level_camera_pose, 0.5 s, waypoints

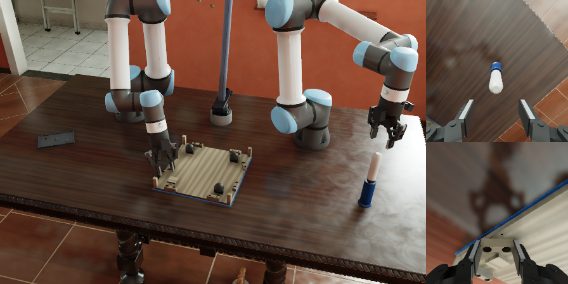R -177 1039 1359, 18 94 -30, 86 0 51, 45. L 550 791 1195, -2 100 -1, 45 0 -89, 63. Camera 1075, 0 56 83, 100 -1 0
R456760590518594470586500551045 L638698549498600499545500411063

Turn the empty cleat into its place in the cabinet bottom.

R456759590517594470586500551034
